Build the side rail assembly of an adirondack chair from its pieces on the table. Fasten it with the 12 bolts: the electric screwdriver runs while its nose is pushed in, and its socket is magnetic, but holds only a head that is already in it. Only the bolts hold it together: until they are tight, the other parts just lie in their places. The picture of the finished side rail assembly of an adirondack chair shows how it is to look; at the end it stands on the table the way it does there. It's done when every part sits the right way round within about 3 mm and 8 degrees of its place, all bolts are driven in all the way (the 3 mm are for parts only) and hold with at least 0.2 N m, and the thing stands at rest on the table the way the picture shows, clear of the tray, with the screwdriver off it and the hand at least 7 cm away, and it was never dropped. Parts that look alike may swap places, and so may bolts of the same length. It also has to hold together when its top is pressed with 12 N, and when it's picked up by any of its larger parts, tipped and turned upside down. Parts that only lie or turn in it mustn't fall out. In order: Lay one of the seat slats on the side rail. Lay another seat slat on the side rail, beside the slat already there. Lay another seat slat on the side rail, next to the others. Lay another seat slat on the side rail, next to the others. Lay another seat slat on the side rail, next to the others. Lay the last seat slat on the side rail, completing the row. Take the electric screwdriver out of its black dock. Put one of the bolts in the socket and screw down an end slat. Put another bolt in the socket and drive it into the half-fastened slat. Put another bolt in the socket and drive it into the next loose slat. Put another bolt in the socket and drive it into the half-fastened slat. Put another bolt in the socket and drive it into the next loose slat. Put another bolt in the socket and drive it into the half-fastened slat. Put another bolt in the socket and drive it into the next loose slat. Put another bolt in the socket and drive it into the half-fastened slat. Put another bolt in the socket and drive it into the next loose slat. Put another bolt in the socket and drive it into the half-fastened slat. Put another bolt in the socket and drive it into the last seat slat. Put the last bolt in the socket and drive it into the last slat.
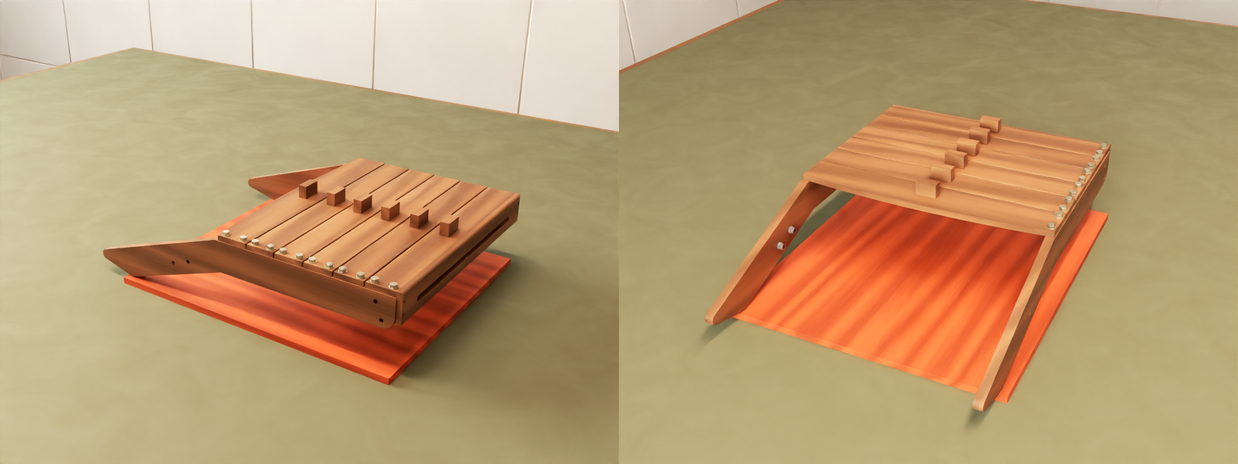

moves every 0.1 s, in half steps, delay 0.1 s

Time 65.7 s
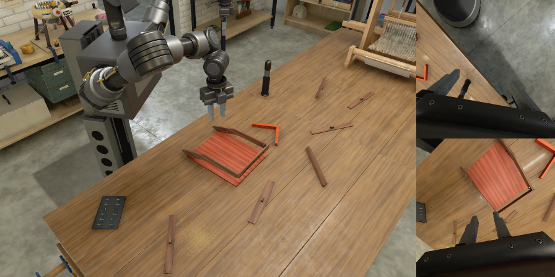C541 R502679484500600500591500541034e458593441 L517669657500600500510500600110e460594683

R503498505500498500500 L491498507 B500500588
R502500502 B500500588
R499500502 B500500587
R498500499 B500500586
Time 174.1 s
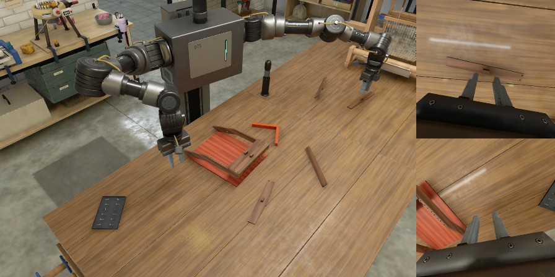C541 R463716462500600500414500449030e408621463 L701737608500600500579500561034e641652615

hold
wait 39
L500504500
L500512500
L500522503
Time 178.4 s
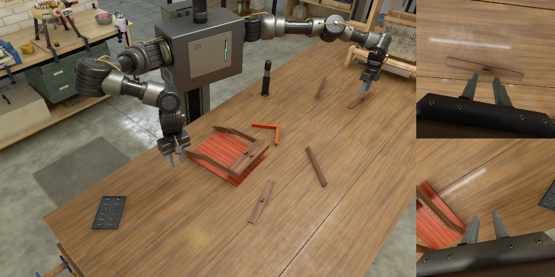C541 R463716462500600500414500449030e408621463 L701738608500600500579500561034e641652615

L500532503
L500538503
L501540502
L501534502
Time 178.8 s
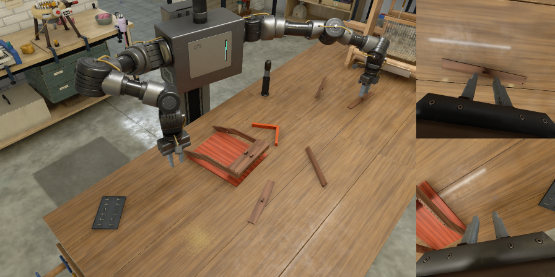C541 R463716462500600500414500449030e408621463 L701743608500600500579500562034e640656614

L500528500
L500518500
R500500500 L500512500
hold
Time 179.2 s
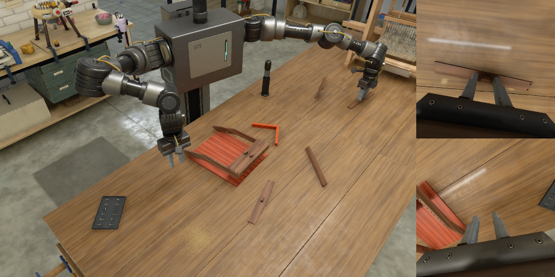C541 R463716462500600500414500449030e408621463 L701748608500600500579500561034e640661612

hold
hold
L500500500500500500466
hold
hold
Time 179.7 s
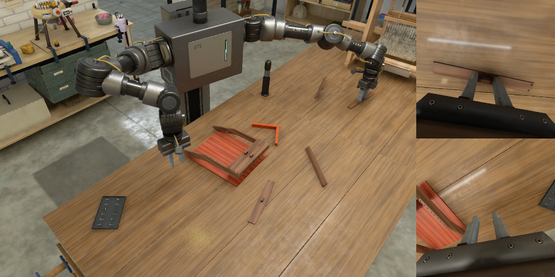C541 R463716462500600500414500449030e408621463 L701749608500600500579500561034e640661612

hold
hold
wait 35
L500498500
L500492500
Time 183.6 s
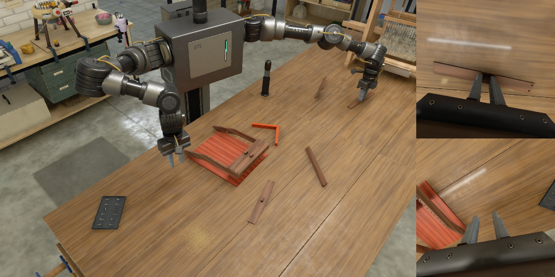C541 R463716462500600500414500449030e408621463 L701750608500600500579500561017e640661612

L499484498
L493474495
R498500501 L484464490
L467456484
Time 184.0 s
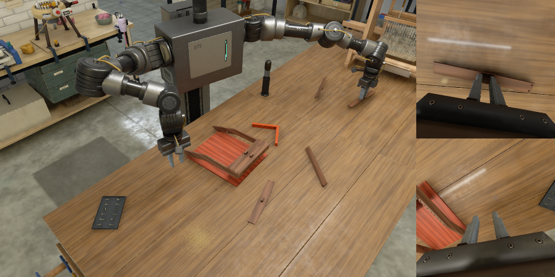C541 R463716462500600500414500449030e408621463 L701746607500600500579500561017e640659613

L451452471
L435452459
L421456449
L409458441
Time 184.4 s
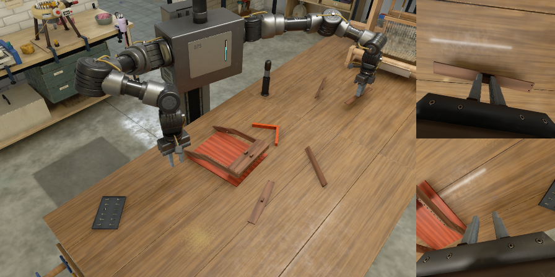C541 R463716462500600500414500449030e408621463 L691737602500600500579500561017e640650627

L404462438
L404464438e494482524
L402464437
L401464435e500474497
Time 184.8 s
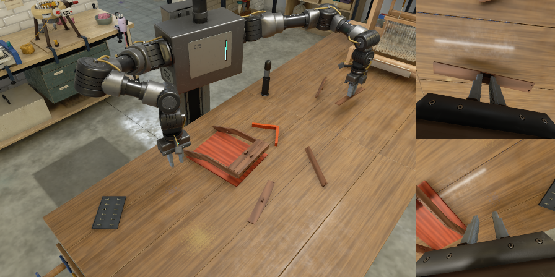C541 R463716462500600500414500449030e408621463 L674730590501600500579499561017e638646636

L401466438e501472486
L399466436
L399468436500502503500e502470466
L404470432500510503500e503460452
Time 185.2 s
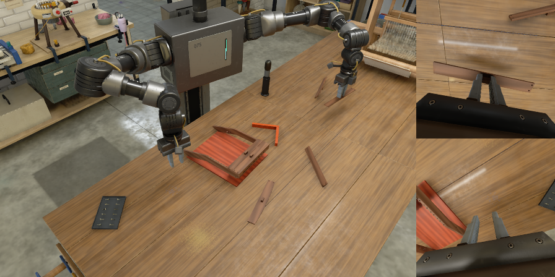C541 R463716462500600500414500449030e408621463 L655723578501600500579499561017e638641635

L407474430501520502500
L410480424501532502500
L412488417501546502500e500468412
L417494413500560503500
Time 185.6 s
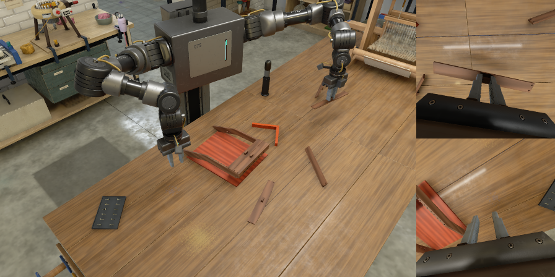C541 R463716462500600500414500449030e408621463 L638718564501600500588499548017e639635624

L418496409500570503500
L420500408500576503500
L421502412501578502500e481478390
L416502416500578500500
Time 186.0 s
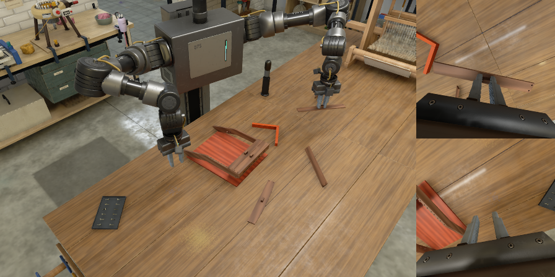C541 R463716462500600500414500449030e408621463 L622718547500600500600500504017e638630605

L412500423500578500500
L406498428498578501500
L404498432498580501500e457482402
L399498436500578500500
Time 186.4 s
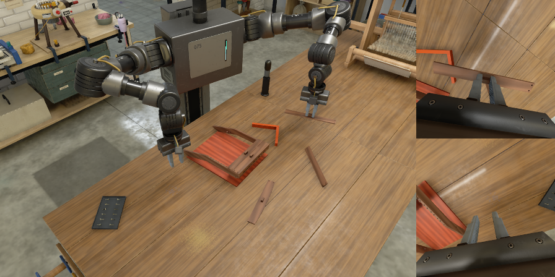C541 R463716462500600500414500449030e408621463 L605718532500600500588500453017e632627585

L398498441500578500500
L393498442500576500500
L395498446498576501500
L393498447498576501500e429488416
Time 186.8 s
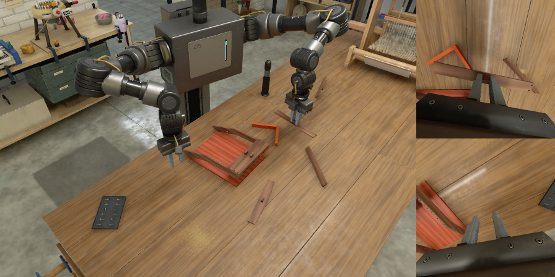C541 R463716462500600500414500449030e408621463 L586718521501600500553500416017e622624566

L393498450500574500500
L391500451500572500500
L390500453500572500500
L390500453498570501500
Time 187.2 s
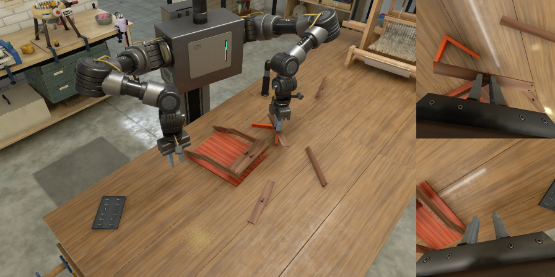C541 R463716462500600500414500449030e408621463 L565718511500600500507500400017e608622550

L390500456498570501500e407492435
L394502457498566501500
L398506459500564500500e409506447
L408512461500554500500
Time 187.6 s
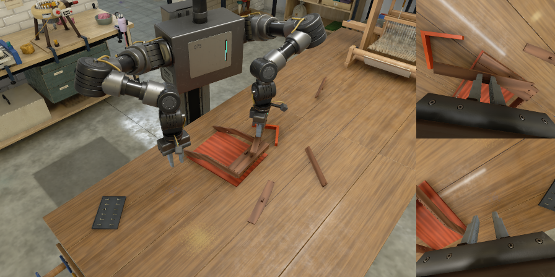C541 R463716462500600500414500449030e408621463 L544718503500600500462500407017e590621537

L422520465500546500500
L439530473498532501500
L456536480498520501500
L474536485498510501500
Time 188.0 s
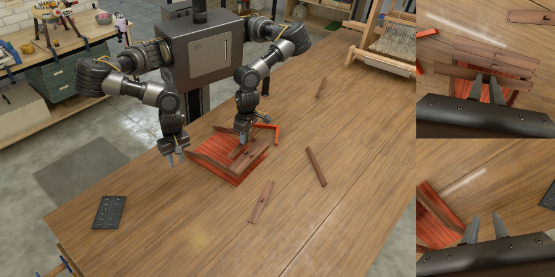C541 R463716462500600500414500449030e408621463 L530722496500600500438500422017e576625529

L484534490
L492526494
L495518497
hold
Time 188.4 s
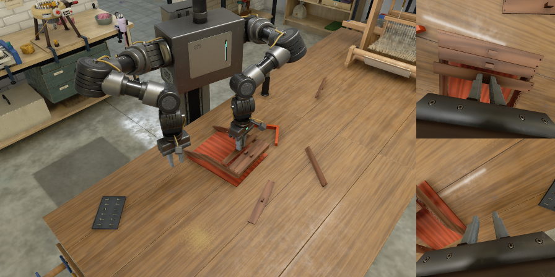C541 R463716462500600500414500449030e408621463 L527728495500600500436500423017e571630527

L500502500
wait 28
L500502500
L501506502
L501510502
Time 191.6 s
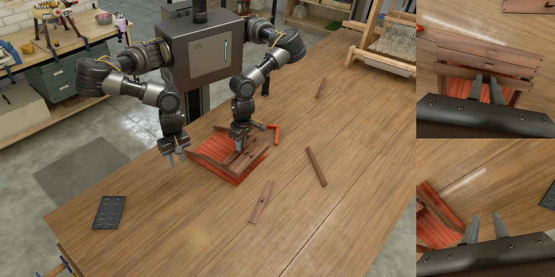C541 R463716462500600500414500449030e408621463 L527729494500600500436500423017e571631527

L501510502
L502508499
L502506499
L502504499
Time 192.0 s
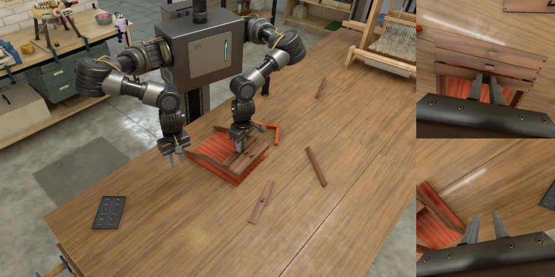C541 R463716462500600500414500449030e408621463 L527731494500600500436500423017e571632526

hold
L502502499
hold
L500502500
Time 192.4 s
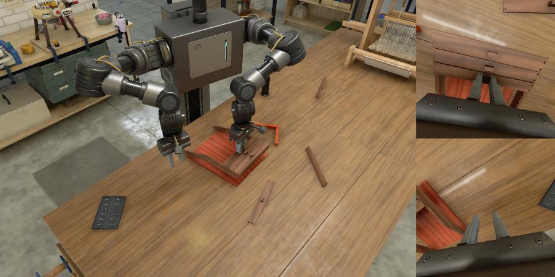C541 R463716462500600500414500449030e408621463 L527732494500600500436500423017e571633526

L500502500
hold
hold
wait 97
L500502500500500500515
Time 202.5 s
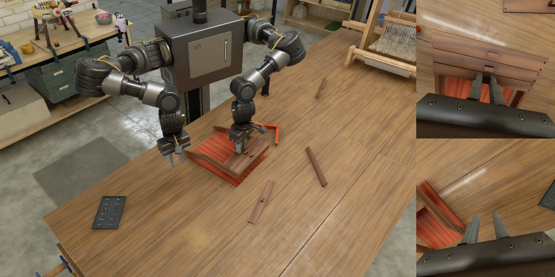C541 R463716462500600500414500449030e408621463 L527732494500600500436500423017e571633526

L500502500500500500513
hold
hold
hold
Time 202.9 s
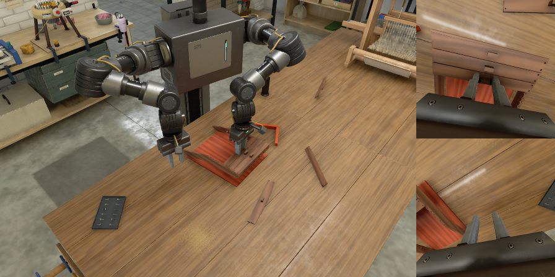C541 R463716462500600500414500449030e408621463 L527732494500600500436500423030e571633526

L501496502
L501494502
L501486502
L501476502500500500494
L511468501500504500500
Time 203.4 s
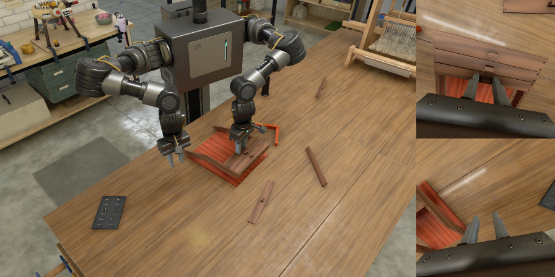C541 R463716462500600500414500449030e408621463 L527731494500600500436500423030e571632526

L523464502500506503500
L542466503500510506500
L558468505498514507500
L578478507498520507500e573474538
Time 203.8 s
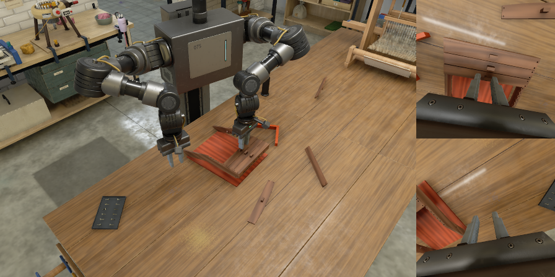C541 R463716462500600500414500449030e408621463 L530725494499600500434499425024e576627529

L593488509498524510500
L604498510499528511500
L610500510498528513500
L611504509495528512500
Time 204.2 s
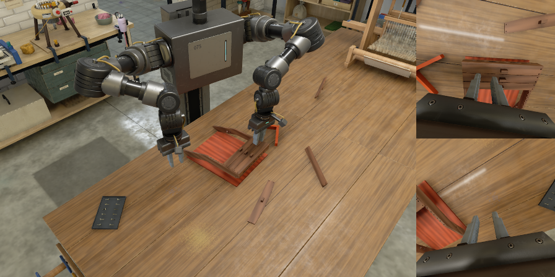C541 R463716462500600500414500449030e407621463 L545722496493600499425494435024e591624537

L610504510495528512500
L611504509495528512500e568500557
L611504509495528512500
L611504509494528511500
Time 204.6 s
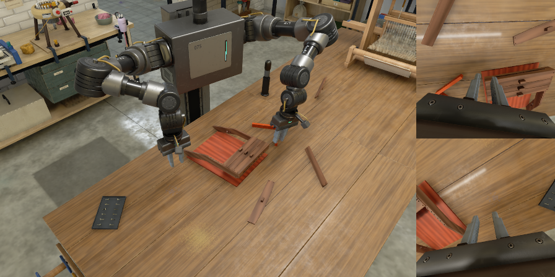C541 R463716462500600500414500449030e407621463 L566722498485599499414486450024e607625548

L610504510492528512500
L610504510492528512500e548522546
L613506511491528511500
L601512510492526509500e533534529
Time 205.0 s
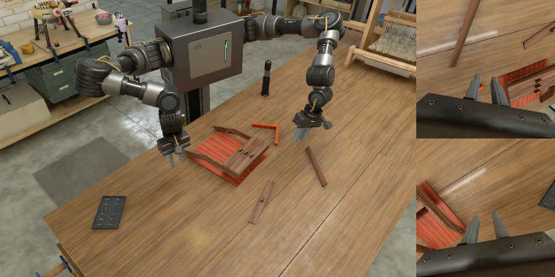C541 R463716462500600500414500449030e407621463 L590723500475597498408476470024e617627558

L593518509492524509500
L569528506494520508500e516546510
L553536507494516505500
L530540503497510503500
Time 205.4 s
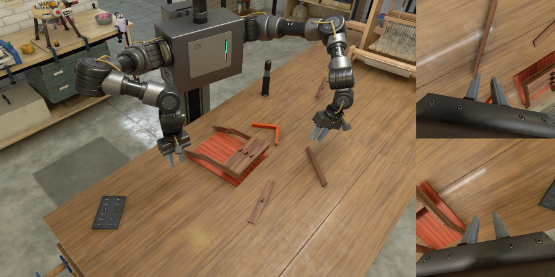C541 R463716462500600500414500449030e408621463 L608726501468595497406468486024e622633562

L515538502498506501500
L503534500
L497526500
L497516500
